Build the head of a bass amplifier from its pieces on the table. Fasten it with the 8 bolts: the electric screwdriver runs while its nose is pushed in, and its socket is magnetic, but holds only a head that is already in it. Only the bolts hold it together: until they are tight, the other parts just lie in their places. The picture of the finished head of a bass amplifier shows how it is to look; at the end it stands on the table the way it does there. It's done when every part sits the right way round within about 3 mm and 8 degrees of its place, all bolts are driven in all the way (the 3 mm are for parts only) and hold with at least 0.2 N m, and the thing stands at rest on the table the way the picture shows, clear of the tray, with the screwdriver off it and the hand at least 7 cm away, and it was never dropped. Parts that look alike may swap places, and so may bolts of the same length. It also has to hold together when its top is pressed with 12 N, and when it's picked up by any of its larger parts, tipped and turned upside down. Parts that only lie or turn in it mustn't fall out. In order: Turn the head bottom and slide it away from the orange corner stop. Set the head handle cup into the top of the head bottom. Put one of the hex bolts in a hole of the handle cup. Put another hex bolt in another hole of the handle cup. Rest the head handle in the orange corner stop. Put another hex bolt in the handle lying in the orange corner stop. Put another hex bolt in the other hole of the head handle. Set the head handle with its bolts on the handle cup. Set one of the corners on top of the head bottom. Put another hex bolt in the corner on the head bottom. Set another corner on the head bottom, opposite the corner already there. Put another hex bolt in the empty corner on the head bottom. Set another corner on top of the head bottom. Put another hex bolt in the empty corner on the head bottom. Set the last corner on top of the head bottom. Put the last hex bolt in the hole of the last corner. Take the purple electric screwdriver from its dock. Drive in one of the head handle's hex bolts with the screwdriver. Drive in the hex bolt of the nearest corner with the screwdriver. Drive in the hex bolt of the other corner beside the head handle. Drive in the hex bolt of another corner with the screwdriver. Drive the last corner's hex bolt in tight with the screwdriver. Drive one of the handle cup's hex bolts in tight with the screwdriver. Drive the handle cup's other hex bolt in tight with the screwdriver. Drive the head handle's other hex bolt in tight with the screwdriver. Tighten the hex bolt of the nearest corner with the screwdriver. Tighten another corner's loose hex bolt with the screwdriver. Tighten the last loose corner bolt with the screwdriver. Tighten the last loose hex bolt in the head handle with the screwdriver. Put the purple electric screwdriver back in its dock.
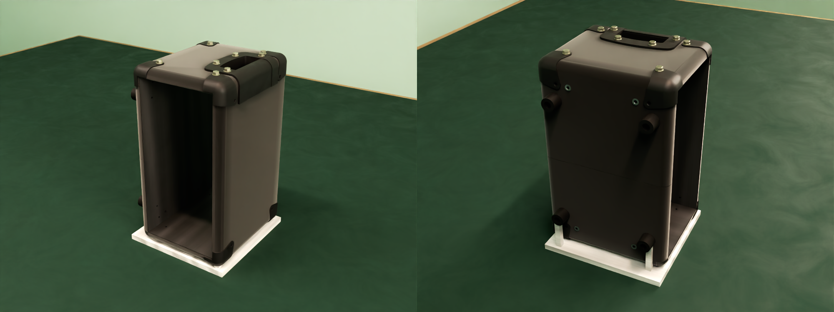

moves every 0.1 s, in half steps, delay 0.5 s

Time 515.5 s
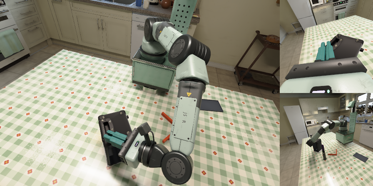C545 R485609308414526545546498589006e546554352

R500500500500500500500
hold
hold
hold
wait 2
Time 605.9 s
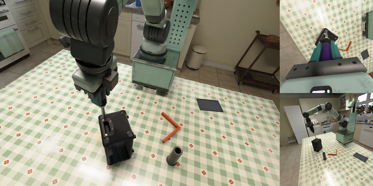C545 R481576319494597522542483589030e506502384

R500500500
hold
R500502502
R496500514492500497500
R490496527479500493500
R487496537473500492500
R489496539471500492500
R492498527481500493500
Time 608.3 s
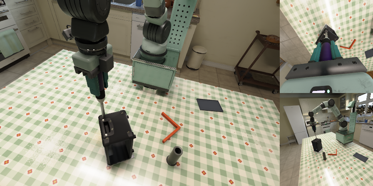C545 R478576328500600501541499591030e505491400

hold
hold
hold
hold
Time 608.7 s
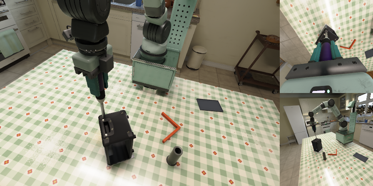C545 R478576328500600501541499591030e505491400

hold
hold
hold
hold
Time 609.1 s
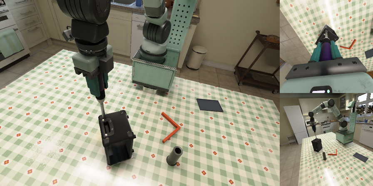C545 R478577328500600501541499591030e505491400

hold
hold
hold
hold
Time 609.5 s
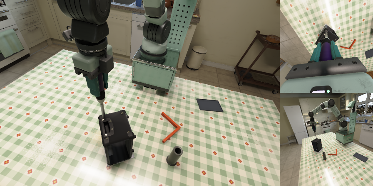C545 R478577328500600501541499591030e505491400

hold
hold
hold
hold
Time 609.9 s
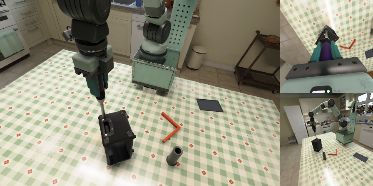C545 R478577328500600501541499591030e505491400

hold
hold
hold
hold
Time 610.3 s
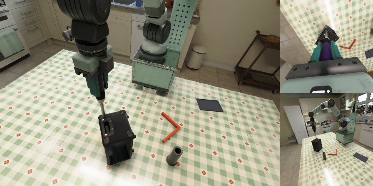C545 R478577328500600501541499591030e505491400

hold
hold
hold
hold
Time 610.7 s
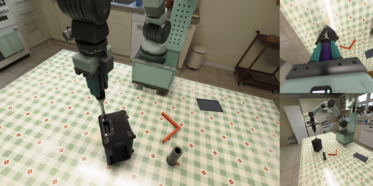C545 R478577328500600501541499591030e505491400

hold
hold
hold
hold
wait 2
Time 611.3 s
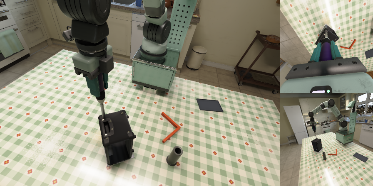C545 R478577328500600501541499591030e505491400

hold
hold
hold
hold
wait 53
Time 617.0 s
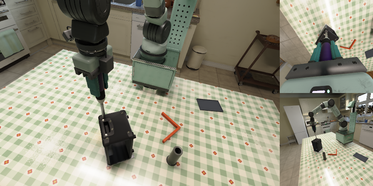C545 R478577328500600501541499591030e505491400

hold
hold
hold
hold
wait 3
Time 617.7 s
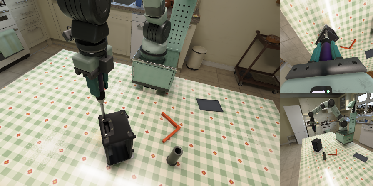C545 R478577328500600501541499591030e505491400

hold
hold
hold
hold
hold
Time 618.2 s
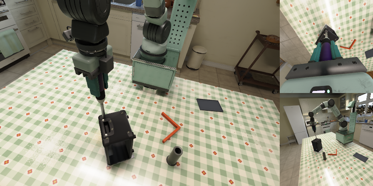C545 R478577328500600501541499591030e505491400

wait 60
R500502500
R500498500
R496498499499500496500
R484500500500500488500
R474502501499500478500
R464506501498500469500
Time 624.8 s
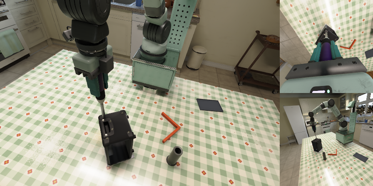C545 R478577328500600501541499591030e505491400

R460510501498500467500
R460514501498500466500
R464516501498500467500
R466516502500500470500
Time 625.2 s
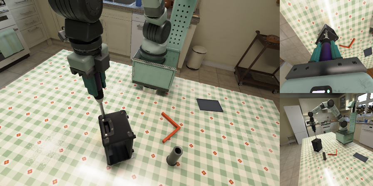C545 R476576328507600501541497591030e503492399

R472514500499500474500
R480514501501500480500
R488510500500500488500
R494504499501500496500
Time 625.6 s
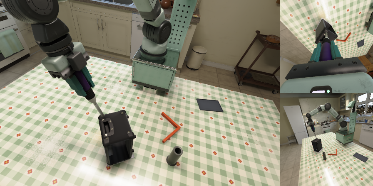C545 R467578328531595500539487591030e490499397

R500496498
R502490500
R502482500
R500476500
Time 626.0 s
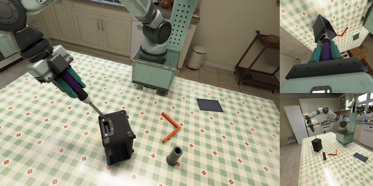C545 R461580328548588499536481591030e479509395

R503478490
R508488473
R512496455
R515498445
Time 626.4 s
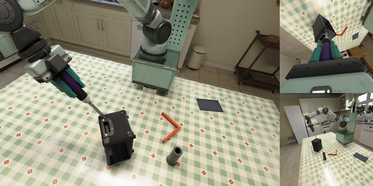C545 R461579328548587499536481591030e478510394

R516498440502500500500
R519498434
R518498442
R514498453
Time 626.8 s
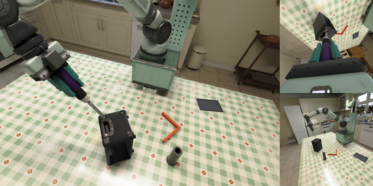C545 R462576324548588499536481591030e479511393

R508498469
R504498488
hold
hold
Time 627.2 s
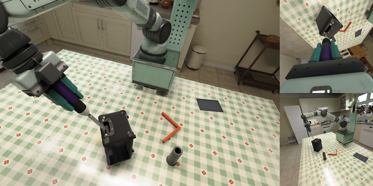C545 R466576311548588501536480591030e480521383

hold
R500498500502498500500
hold
hold
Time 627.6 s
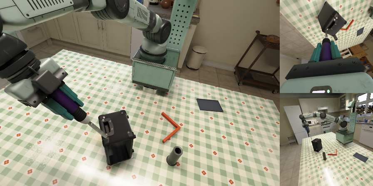C545 R468575306548588500536480591030e481528376

hold
hold
hold
hold
hold
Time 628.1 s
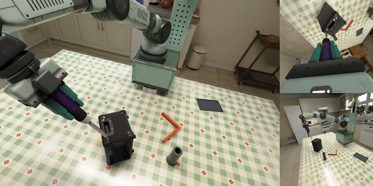C545 R468575306548588502535479591030e481529376

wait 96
R500502500
R498512500
R498522500
R498520500
hold
hold
hold
hold
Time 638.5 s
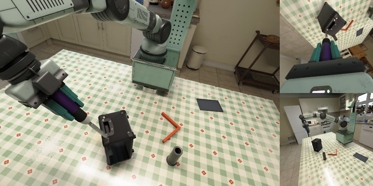C545 R467577306548588501536479591030e481529376

hold
hold
hold
R500500500
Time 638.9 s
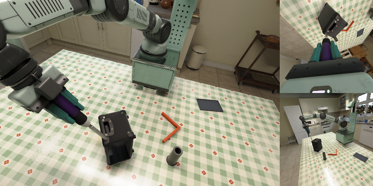C545 R467579306548588501536479591030e480530376

hold
R502500500
R502500502
R502500502
R502500502
R510498503499500506500
R520492503500500516500
R530486502501500524500
R534488502501500526500
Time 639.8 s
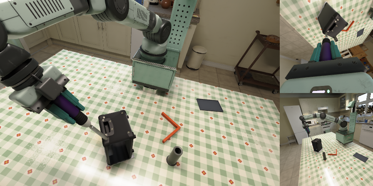C545 R467580306548588501536479591030e480529376

R534490502499500526500
R534492502501500526500
R536494503501500526500
R536496505501500524500
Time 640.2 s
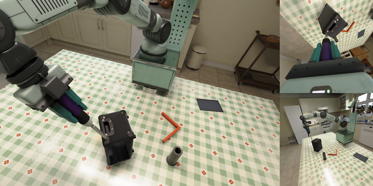C545 R470579306543590501537481591030e483523378

R538498505501500524500
R538500503501500524500
R530500502502500518500
hold
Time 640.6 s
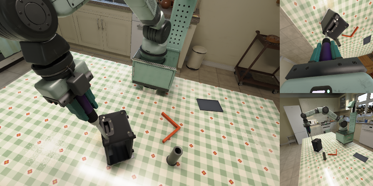C545 R477577307523597500540490591030e494510382

hold
hold
hold
R504502502e488504498
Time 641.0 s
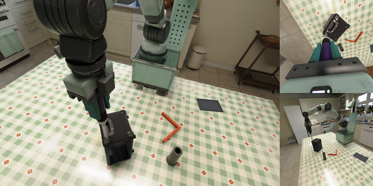C545 R484576307503600499542500591030e505501385

hold
hold
R506504503
R507506505
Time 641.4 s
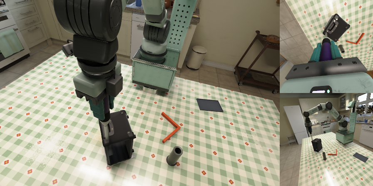C545 R486576307499600499542501591030e507500385

R507506505
R507508505
hold
R506508503
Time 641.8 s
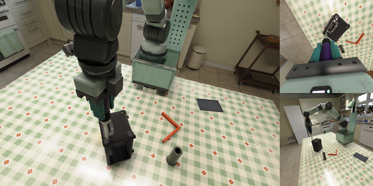C545 R486576307499600499542501591030e506500386

hold
R506510503
hold
hold
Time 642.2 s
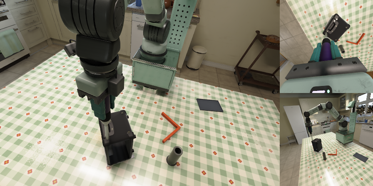C545 R486576308498600498542502591030e507500386

R505508505
hold
hold
hold
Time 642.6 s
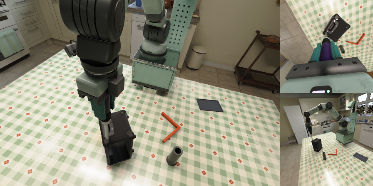C545 R486576308498600498542503591030e507500386

hold
hold
hold
hold
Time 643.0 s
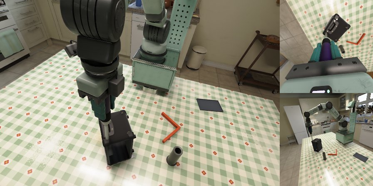C545 R486576308498600498542503591030e507499386

hold
hold
hold
hold
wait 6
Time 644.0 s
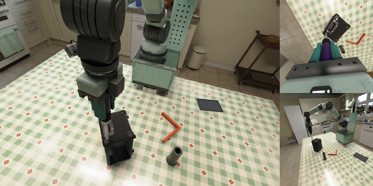C545 R486576308498600498542503591030e507499386

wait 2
R507508505
R511510507
R511510509
hold
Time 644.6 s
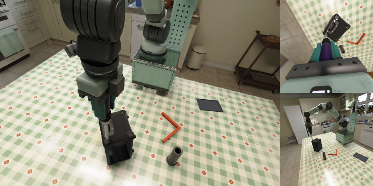C545 R486576308498600498542503591030e507499386

hold
R507510505
hold
hold
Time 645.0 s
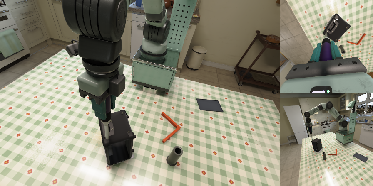C545 R486576308497600497542504591030e507499387

hold
hold
hold
hold
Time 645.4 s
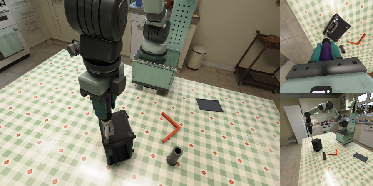C545 R486576308497600497541504591030e507499387

hold
hold
hold
hold
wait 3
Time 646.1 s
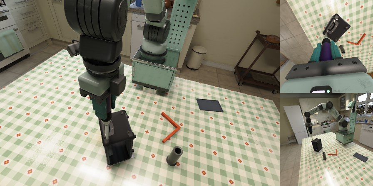C545 R486576308497600497542504591030e507499387

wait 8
R509512509
R511512509
R511510507
hold
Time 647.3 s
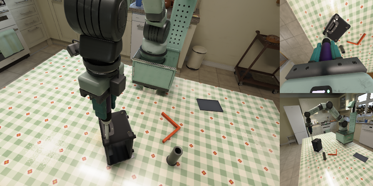C545 R486576308497600497541504591030e507499387

hold
R509512507
hold
hold
hold
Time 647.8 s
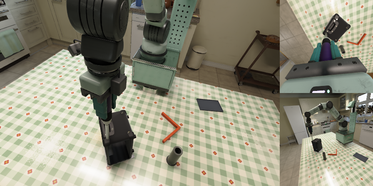C545 R487576308497600496541505591030e508498388

hold
hold
hold
hold
